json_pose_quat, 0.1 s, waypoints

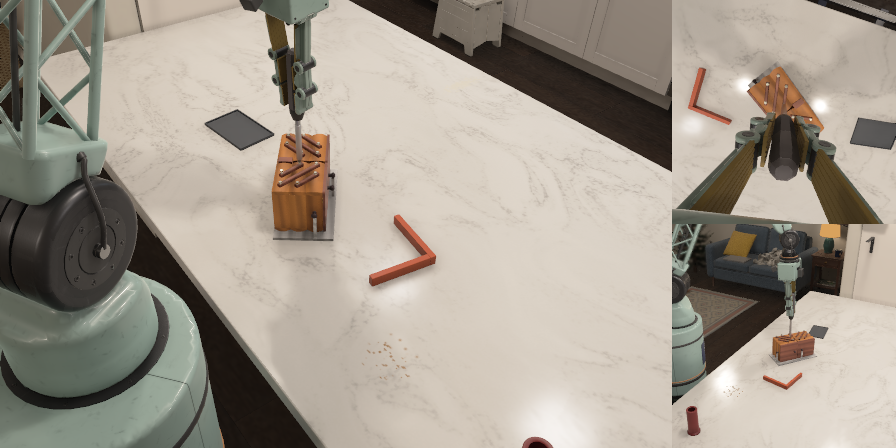R 566 -94 261, 7 -3 -100, 52 85 2, 28. Base. Camera -384 -426 822, 73 20 -65, 26 -97 0
{"arm": {"position": [0.566, -0.094, 0.261], "rotation": [0.039, 0.272, 0.962, -0.002], "gripper": 0.028}, "base": [0.000, 0.000, 0.000]}

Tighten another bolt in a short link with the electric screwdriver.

{"arm": {"position": [0.565, -0.094, 0.258], "rotation": [0.034, 0.285, 0.958, -0.005], "gripper": 0.000}}
